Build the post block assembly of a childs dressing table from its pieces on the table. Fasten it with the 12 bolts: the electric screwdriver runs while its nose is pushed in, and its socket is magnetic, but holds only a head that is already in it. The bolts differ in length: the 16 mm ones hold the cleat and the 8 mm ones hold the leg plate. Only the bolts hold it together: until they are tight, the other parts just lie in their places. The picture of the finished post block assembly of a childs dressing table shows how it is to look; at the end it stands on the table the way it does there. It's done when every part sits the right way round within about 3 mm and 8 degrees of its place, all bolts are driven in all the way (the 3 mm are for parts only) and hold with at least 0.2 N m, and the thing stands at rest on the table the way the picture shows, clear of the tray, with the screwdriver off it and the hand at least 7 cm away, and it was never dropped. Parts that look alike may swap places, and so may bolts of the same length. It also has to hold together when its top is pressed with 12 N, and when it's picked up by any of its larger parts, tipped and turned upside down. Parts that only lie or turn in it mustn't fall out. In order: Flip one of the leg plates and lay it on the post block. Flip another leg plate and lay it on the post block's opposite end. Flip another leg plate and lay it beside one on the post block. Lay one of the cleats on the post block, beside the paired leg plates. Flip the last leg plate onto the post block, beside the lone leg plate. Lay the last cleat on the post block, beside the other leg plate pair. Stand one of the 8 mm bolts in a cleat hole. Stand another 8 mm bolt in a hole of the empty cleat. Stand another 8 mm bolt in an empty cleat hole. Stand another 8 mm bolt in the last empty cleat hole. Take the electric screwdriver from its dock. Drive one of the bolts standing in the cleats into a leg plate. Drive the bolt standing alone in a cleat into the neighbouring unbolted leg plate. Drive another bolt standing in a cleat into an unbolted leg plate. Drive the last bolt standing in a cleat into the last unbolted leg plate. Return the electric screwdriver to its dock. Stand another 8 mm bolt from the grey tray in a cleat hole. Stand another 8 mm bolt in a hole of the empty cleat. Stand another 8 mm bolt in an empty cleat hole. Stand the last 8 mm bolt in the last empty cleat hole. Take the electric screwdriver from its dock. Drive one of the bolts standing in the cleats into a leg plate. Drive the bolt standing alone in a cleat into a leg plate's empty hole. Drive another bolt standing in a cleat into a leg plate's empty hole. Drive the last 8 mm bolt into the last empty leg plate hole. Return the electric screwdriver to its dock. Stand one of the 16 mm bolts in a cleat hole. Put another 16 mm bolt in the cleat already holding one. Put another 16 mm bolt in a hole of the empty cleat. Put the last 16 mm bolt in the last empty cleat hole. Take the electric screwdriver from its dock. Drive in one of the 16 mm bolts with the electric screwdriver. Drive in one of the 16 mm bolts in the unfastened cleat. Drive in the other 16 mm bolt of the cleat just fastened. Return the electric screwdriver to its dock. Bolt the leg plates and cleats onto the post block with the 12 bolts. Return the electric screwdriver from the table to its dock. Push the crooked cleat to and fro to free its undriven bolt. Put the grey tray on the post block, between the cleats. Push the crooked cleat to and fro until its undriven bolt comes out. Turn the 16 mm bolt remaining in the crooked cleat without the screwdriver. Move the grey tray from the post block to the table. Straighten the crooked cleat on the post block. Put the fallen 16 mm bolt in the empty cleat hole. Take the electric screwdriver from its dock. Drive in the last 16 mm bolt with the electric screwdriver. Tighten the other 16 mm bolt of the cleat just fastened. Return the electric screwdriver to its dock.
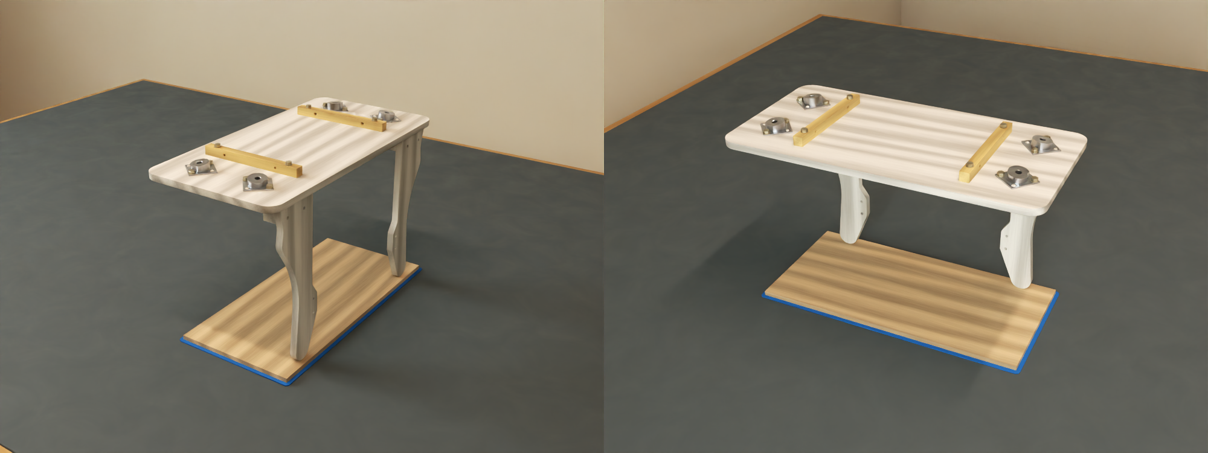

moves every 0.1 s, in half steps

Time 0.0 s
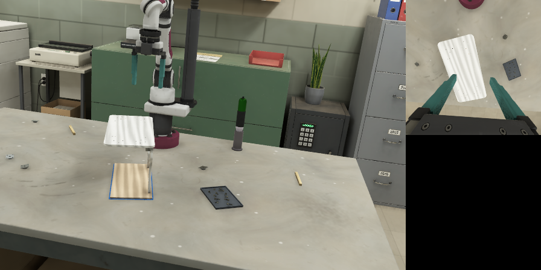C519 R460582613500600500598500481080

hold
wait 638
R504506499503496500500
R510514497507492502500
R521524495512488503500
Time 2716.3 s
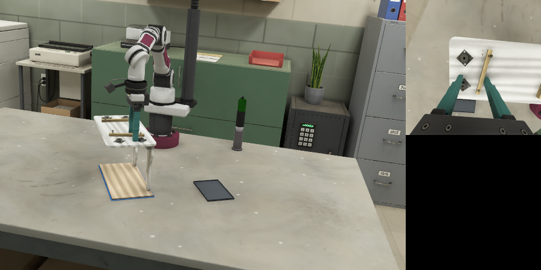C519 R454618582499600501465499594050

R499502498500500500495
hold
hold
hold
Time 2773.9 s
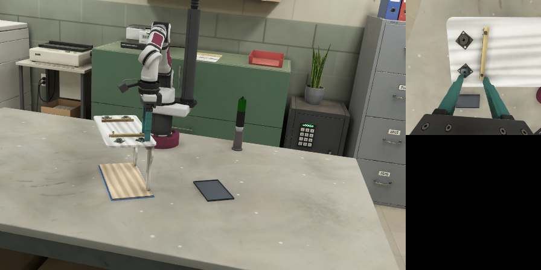C519 R464618584499600501473499596047

hold
hold
hold
hold
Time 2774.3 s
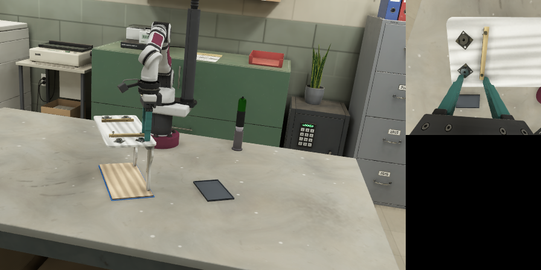C519 R464618584499600501473499596047

hold
hold
hold
hold
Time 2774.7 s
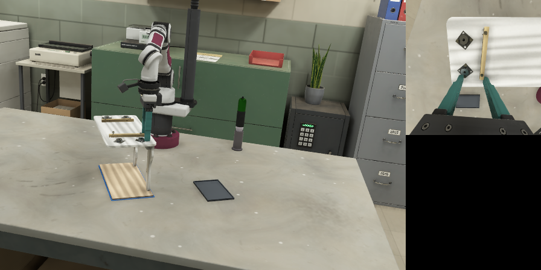C519 R464618584499600501473499596047

hold
hold
hold
hold
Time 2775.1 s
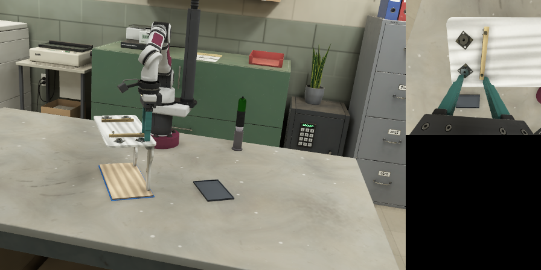C519 R464618584499600501473499596047

hold
hold
hold
hold
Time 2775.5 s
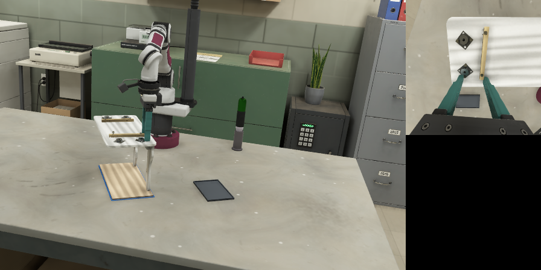C519 R464618584499600501473499596047

hold
R502500499500500500514
R502500499500500500509
hold
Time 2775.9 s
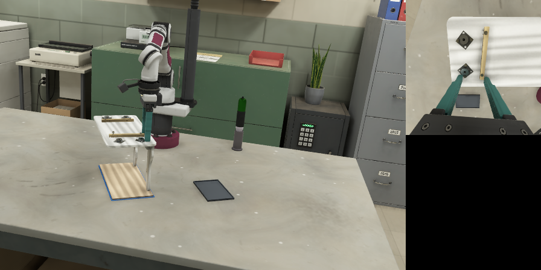C519 R464618584499600501473499596058

hold
hold
hold
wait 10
R498496501
